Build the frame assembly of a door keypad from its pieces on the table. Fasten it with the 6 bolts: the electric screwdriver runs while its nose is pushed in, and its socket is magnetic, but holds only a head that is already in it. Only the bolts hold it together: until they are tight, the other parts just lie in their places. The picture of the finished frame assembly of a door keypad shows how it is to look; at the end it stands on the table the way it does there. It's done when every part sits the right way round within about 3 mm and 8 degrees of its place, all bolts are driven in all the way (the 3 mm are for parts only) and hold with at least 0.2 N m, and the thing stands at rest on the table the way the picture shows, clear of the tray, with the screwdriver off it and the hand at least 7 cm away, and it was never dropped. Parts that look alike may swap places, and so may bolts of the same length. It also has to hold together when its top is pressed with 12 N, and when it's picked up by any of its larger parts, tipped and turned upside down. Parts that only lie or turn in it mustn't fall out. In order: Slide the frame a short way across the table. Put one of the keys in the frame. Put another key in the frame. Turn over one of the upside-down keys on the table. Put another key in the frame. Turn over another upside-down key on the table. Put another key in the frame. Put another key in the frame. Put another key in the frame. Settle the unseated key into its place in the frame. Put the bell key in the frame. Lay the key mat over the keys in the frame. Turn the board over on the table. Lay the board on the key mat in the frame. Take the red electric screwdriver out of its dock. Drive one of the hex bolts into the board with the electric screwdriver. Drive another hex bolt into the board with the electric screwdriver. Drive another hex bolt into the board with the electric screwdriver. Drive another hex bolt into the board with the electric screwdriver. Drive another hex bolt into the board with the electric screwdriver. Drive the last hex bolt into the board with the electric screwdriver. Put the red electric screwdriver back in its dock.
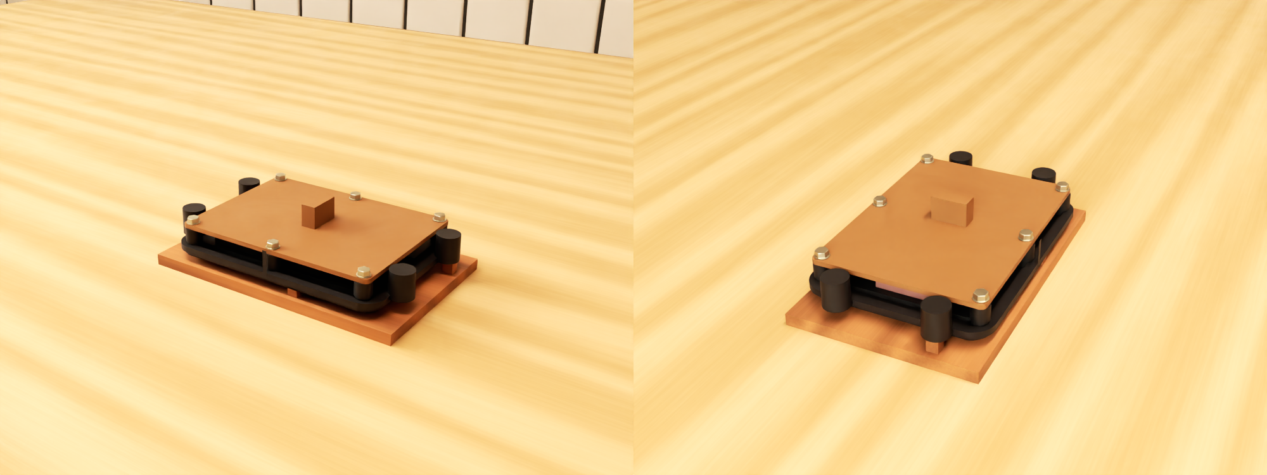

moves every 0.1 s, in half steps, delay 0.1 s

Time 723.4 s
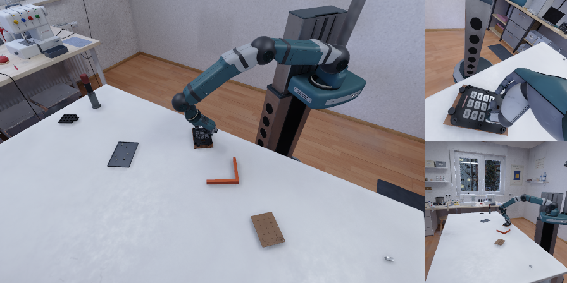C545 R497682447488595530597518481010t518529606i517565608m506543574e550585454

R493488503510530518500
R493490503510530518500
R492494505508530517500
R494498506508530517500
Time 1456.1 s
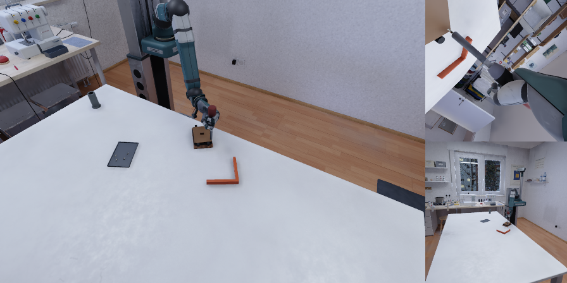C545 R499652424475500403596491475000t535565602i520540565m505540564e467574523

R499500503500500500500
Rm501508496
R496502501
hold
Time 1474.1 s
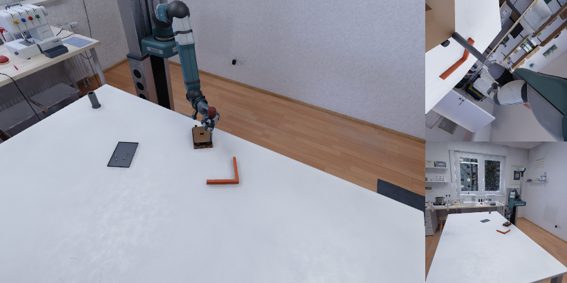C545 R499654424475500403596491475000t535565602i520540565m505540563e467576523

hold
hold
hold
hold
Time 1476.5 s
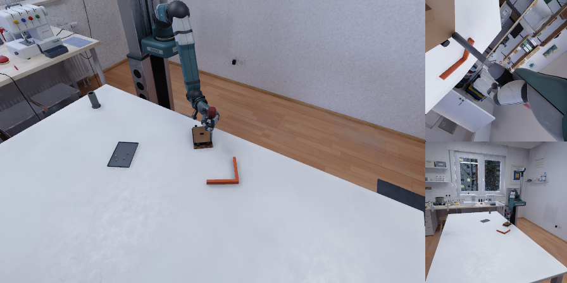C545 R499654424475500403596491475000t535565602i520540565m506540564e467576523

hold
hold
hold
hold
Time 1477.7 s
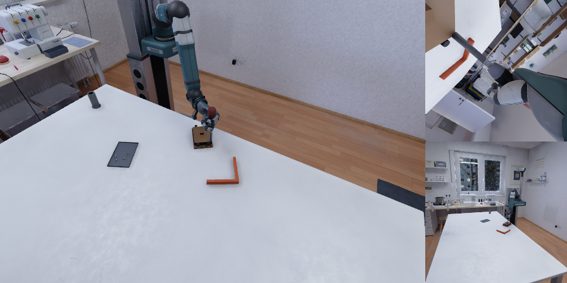C545 R499654424475500403596491475000t535565602i520540565m505540564e467576523

hold
hold
hold
hold
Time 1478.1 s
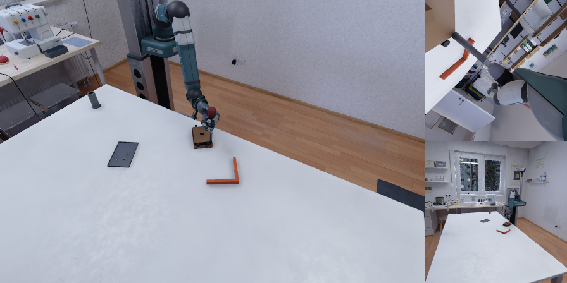C545 R499654424475500403596491475000t535565602i520540565m505540564e467576523

hold
hold
hold
hold
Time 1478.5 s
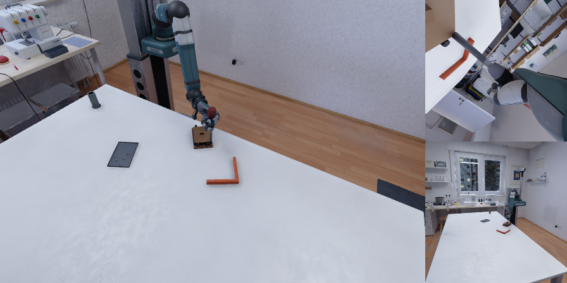C545 R499654424475500403596491475000t535565602i520540565m505540564e467576523

hold
hold
hold
hold
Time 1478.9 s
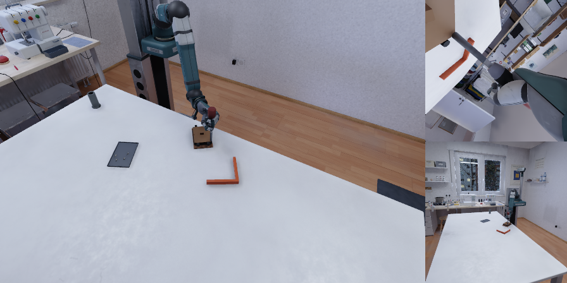C545 R499654424475500403596491475000t535565602i520540565m505540563e467576523

hold
hold
hold
Rm500507496
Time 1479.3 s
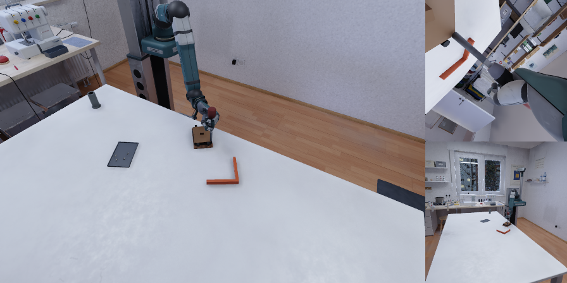C545 R499654424475500403596491475000t535565602i520540565m505540564e467576523

hold
hold
hold
hold
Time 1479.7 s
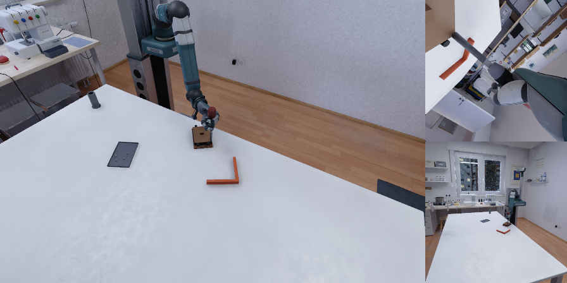C545 R499654424475500403596491475000t535565602i520540565m505540563e467576523

Ri502508491
hold
hold
hold
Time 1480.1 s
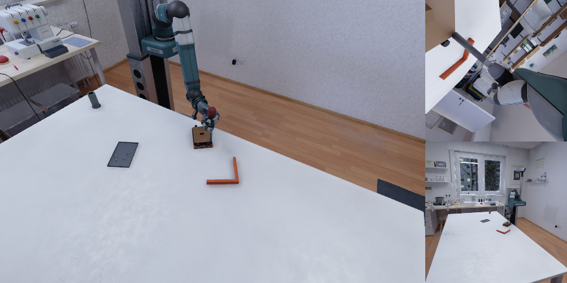C545 R499654424475500403596491475000t535565602i521539565m505540563e467576523

hold
hold
Ri501508491
R499504498m500508497
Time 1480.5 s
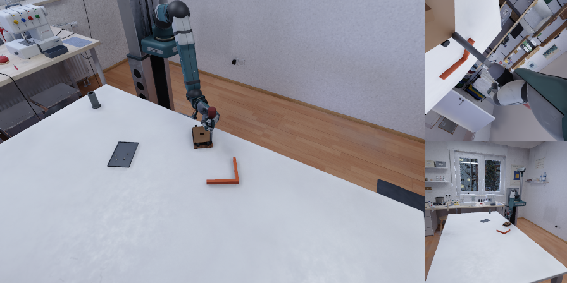C545 R499654424475500403596491475000t535565602i521539565m505540563e467576523

R497510497
R497514497
R497518499
R497520499i501508491
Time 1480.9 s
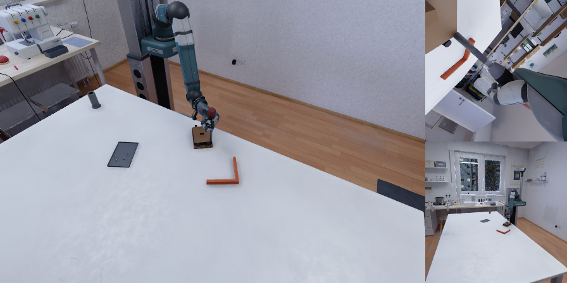C545 R498655424474500403596491475000t535565602i521539565m505540564e467577522

R497520499
R499522498
R500524500
hold
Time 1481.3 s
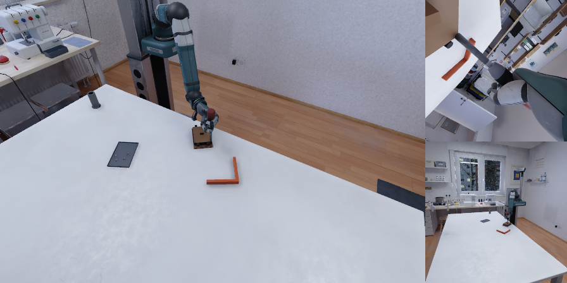C545 R498656423474502403596489474000t535565602i520539565m505540564e467577522

R501522502496500506500
hold
hold
Rm501507495
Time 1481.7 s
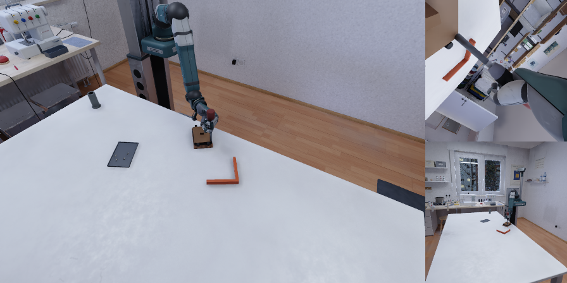C545 R498656423474503403596489474000t535565602i520540565m505541565e467577522

Rm501507495
hold
hold
hold
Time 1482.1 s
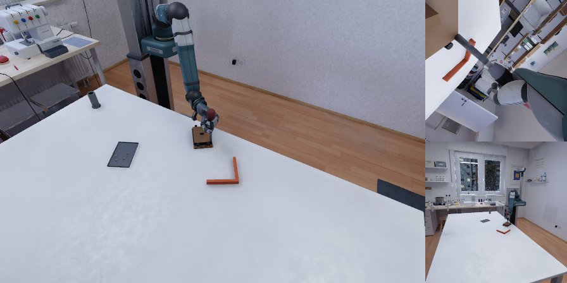C545 R498656423474503403596489474000t535565602i520539565m505540564e467577522

hold
hold
hold
hold
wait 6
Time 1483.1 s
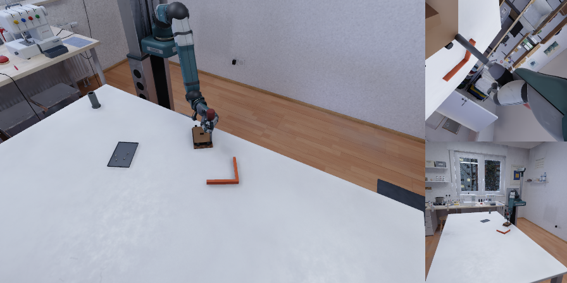C545 R498656423474503403596489474000t535565602i520539565m505540564e467577522

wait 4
R501518502
R504508505
R506500506
R503494503497500503500
R497498499501500497500
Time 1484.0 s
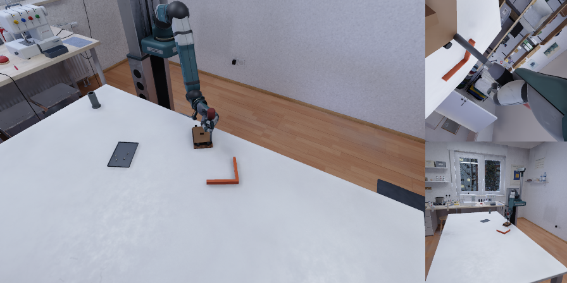C545 R498655424474502403596490474000t535565602i520539565m505540563e467576523

R487506492507502489500
R478510484512504481500
R470516481517506475500
R467518480521506474500
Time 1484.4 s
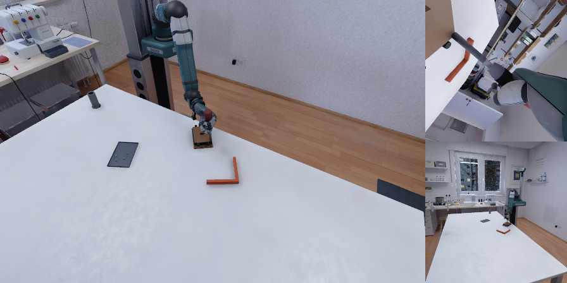C545 R495657421473512405594482471000t535565602i520539565m506540563e465575522

R470520481519506476500
R476518485514506478500
R482514491511504483500
R488508496507502489500
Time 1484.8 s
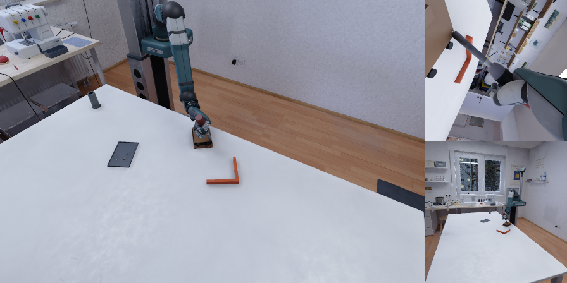C545 R489661418472529409588470464000t535565602i520539565m506540564e462576521

R492500496502502495500
R493490498i501509492
R493474498
R499466503497500503500
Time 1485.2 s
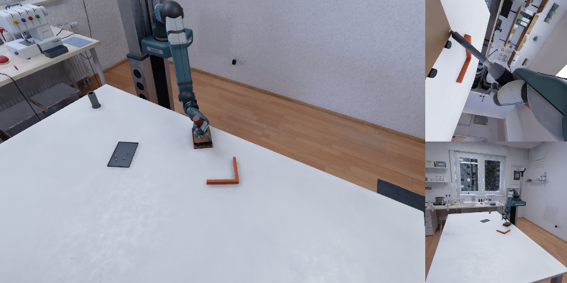C545 R487661417472532410587468462000t535565602i520539565m506540563e461575521

R510466511491496511500
R522472520488494519500
R528474526483494525500
R531474527480492528500
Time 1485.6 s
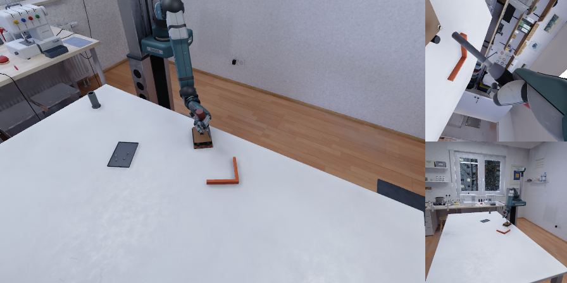C545 R490654420472522407591475467000t535565602i520540565m506540563e462571523

R531478527481494526500
R528482526484494520500
R523486524487496517500
R515490518489498512500
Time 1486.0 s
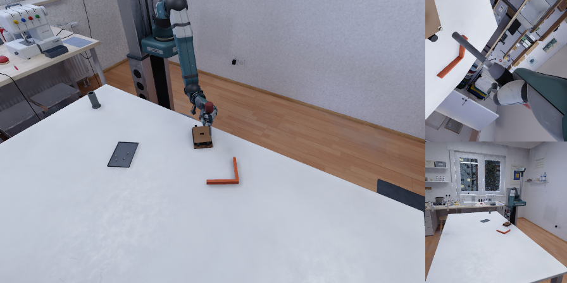C545 R497649426474504403596488474000t535565602i520540565m506540563e466569525

hold
R503498501
hold
hold
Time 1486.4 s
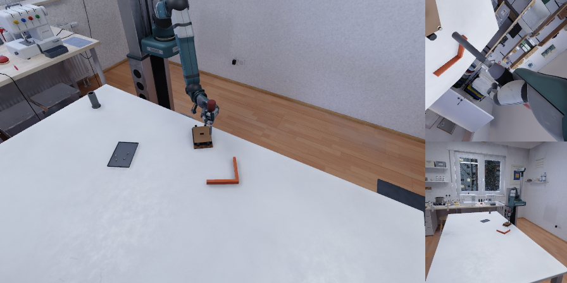C545 R498647428475499403596491475000t535565602i520540565m506540563e467569525

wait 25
Rm500507496
hold
hold
hold
hold
hold
hold
hold
R498498501502500499500
R487490492507502502500
R470480481513506506500
R451482468520510508500
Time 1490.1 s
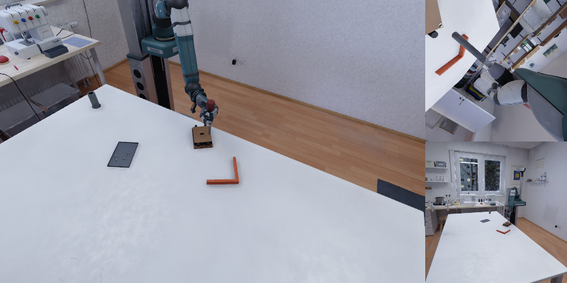C545 R496646426474502403596493474000t535565602i520540565m505540564e466568526

R434496457526512508500
R425508450530514508500
R419516450530514508500
R416516453530514507500
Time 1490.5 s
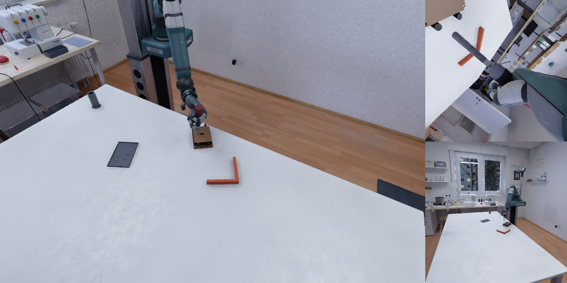C545 R481647417464517408593505465000t535565602i520540565m505540563e459562526

R417518457532514506500
R417518463532514506500
R417520468531514504500
R416520472531514504500
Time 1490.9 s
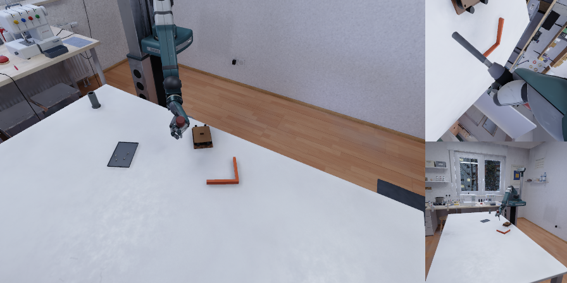C545 R463653408454534418589519458000t535565602i520540565m505540563e451563524

R412522473531514504500
R412524478530514502500
R411524480528514501500
R413526486528514501500
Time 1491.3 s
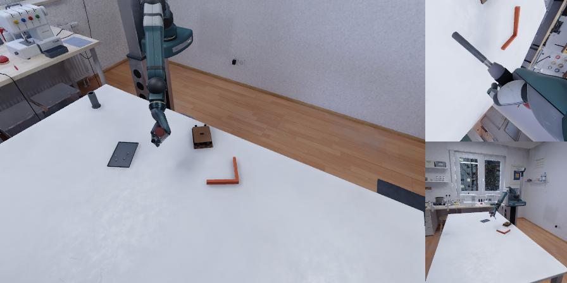C545 R443659403445550433583531455000t535565602i520540565m505540563e443567520

R416526489530512500500
R415524492530512500500
R413526494529514498500
R416528497527512497500
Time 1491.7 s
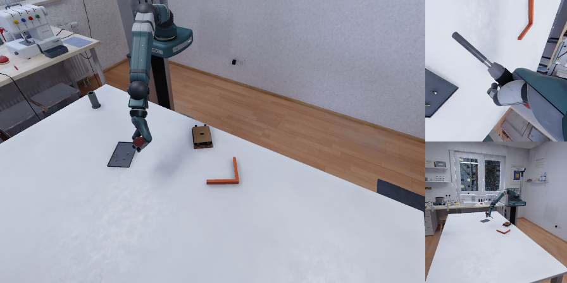C545 R423665401439562451579542455000t535565602i520540565m505540563e436577517

R423530499523512498500
R439528500515508499500
R458526502504506499500
R479516501500504500500
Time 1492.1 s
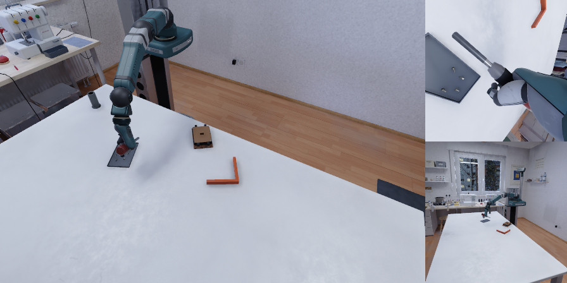C545 R408672401436568465576548455000t535565602i520540565m505540563e428592514

hold
R500500500
hold
hold
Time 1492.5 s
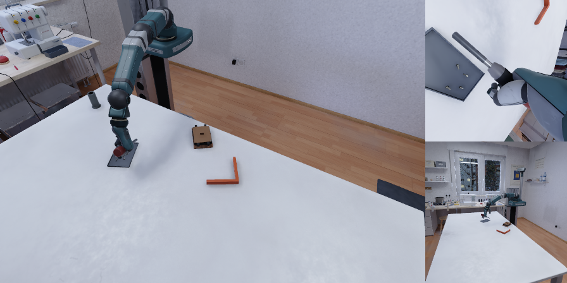C545 R406674401436568465575548454000t535565602i520540565m505540563e427595513

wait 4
R504498501499500498500
hold
hold
hold
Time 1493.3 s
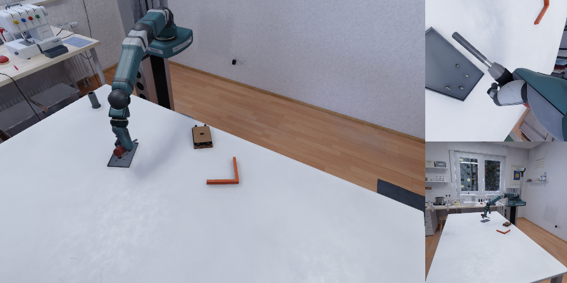C545 R406674401436568465575547454000t535565602i520540565m505540563e427595513

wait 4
Rm501507497
hold
hold
hold
Ri501508491m500507496
hold
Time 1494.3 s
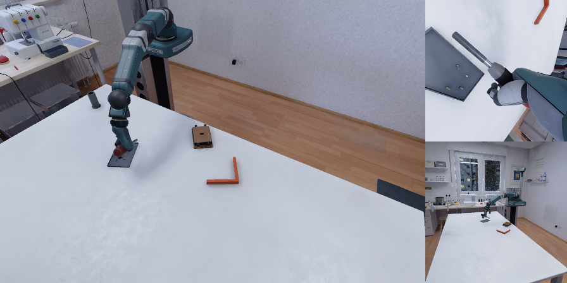C545 R406674401436568465575547454000t535565602i520540565m506540564e427595513

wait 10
Rm500507496
hold
hold
Ri502508492
hold
hold
Rm500506496
Ri501509492
hold
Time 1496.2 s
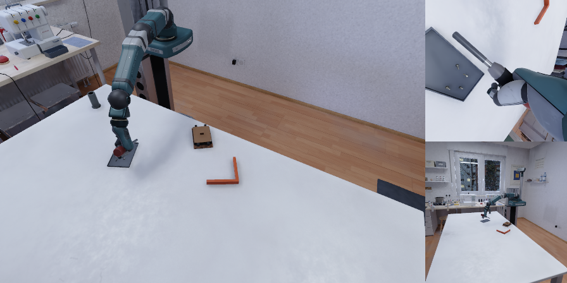C545 R406674401436568465575547454000t535565602i521539565m505540564e427595513

hold
hold
Ri501509492
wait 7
Ri500509492
hold
hold
hold
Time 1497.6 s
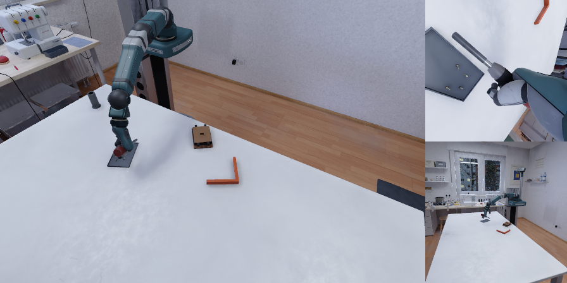C545 R406674401436568465575547454000t535565602i520540565m505540564e427595513

hold
Ri502509493
hold
hold
Rm500506495
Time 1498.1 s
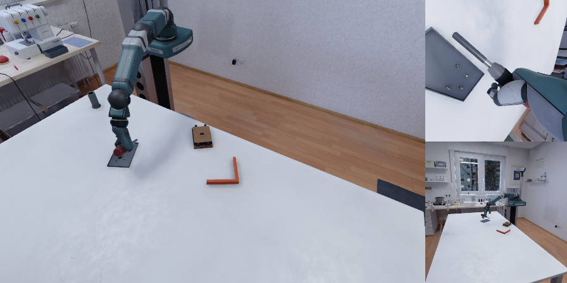C545 R406674401436568465575547454000t535565602i520540565m505540564e427595513

hold
hold
hold
hold
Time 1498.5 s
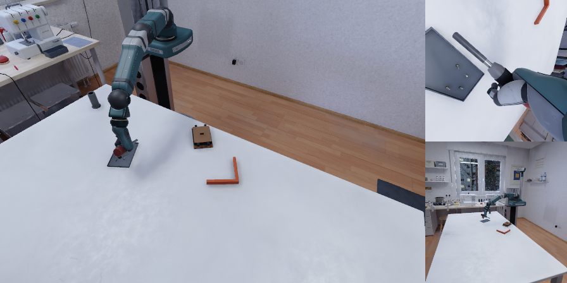C545 R406674401436568465575547454000t535565602i520540565m505540563e427595513

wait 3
R499490498492500501500i501508492m501506496
R499482496481502500500
R497474497475502500500
R495472498469500502500
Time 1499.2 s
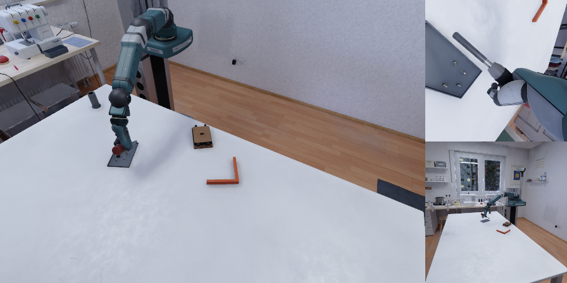C545 R405672400435564459574543449000t535565602i520540565m506540563e427590514

R495472498467500503500
R495474498467502503500
R494476500467502503500
R493476505465500504500
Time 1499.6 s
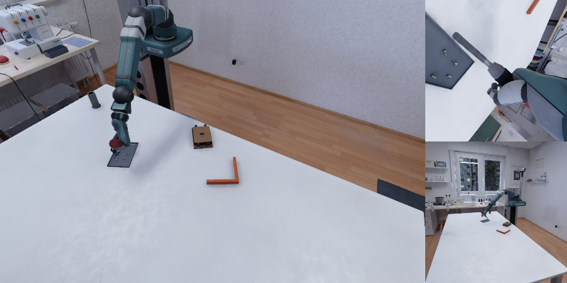C545 R403666399433550446573531439000t535565602i520539565m506540563e426580516

R494478506466500506500m500506496
R494478506465500504500
R494482508467502503500
R493484511467502503500
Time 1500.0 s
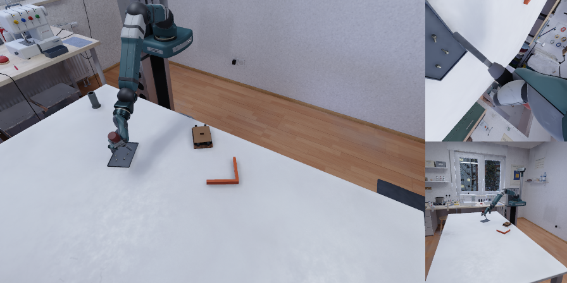C545 R402660400431532436571517432000t535565602i520539565m506540564e426576517

R492488513466502506500
R494490513466500506500
R496492512468500505500
R496494514472500504500
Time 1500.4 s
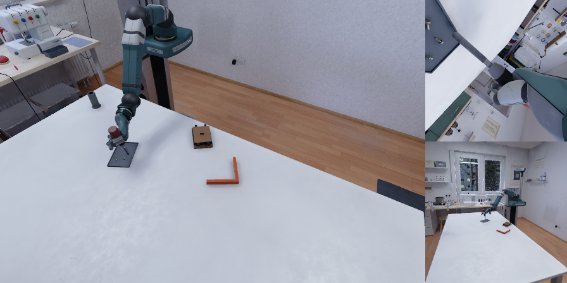C545 R400657402429513430570501429000t535565602i520539565m506540564e425579517

R496498512478500503500m499506496
R496500508484500501500
R499498504490500501500
R501498502
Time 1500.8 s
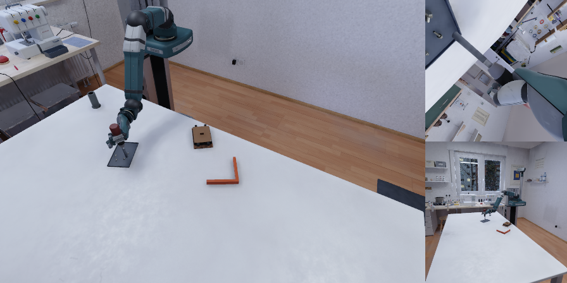C545 R400656404429501430570492429000t535565602i520539565m505540564e424584515

hold
Rm501506496
hold
Ri501509493
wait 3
